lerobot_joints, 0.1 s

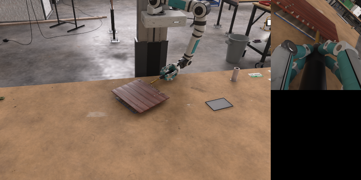R joints -45 87 106 -80 77 -58, 401 4 58, 52 -83 -18, -84 -46 -30, 27, tips 0 -21 147, 19 -7 146, 12 17 146, -13 18 147, -21 -7 147. Torso joints 822. Base. Camera 1743 -397 864, -82 11 -56, 14 99 0
{"j1.pos": -45.5, "j2.pos": 87.3, "j3.pos": 106.0, "j4.pos": -79.9, "j5.pos": 76.9, "j6.pos": -58.5, "grip.pos": 17, "thumb_x.pos": 0.0, "thumb_y.pos": -20.8, "thumb_z.pos": 146.8, "index_x.pos": 19.4, "index_y.pos": -6.6, "index_z.pos": 146.3, "middle_x.pos": 12.4, "middle_y.pos": 17.2, "middle_z.pos": 146.3, "ring_x.pos": -13.2, "ring_y.pos": 17.8, "ring_z.pos": 146.7, "little_x.pos": -21.1, "little_y.pos": -6.5, "little_z.pos": 146.7, "t1.pos": 822.1, "forward.pos": 0.0, "left.pos": 0.0, "turn_left.pos": 0.0}

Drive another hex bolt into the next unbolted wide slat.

{"j1.pos": -44.1, "j2.pos": 87.3, "j3.pos": 106.2, "j4.pos": -81.4, "j5.pos": 77.3, "j6.pos": -58.2, "grip.pos": 8, "thumb_x.pos": -2.0, "thumb_y.pos": 5.1, "thumb_z.pos": 129.9, "index_x.pos": -9.6, "index_y.pos": 0.4, "index_z.pos": 127.3, "middle_x.pos": -5.7, "middle_y.pos": -8.8, "middle_z.pos": 125.3, "ring_x.pos": 4.1, "ring_y.pos": -14.3, "ring_z.pos": 121.6, "little_x.pos": 12.9, "little_y.pos": 8.2, "little_z.pos": 119.7, "t1.pos": 822.1, "forward.pos": 0.0, "left.pos": -0.1, "turn_left.pos": 0.0}
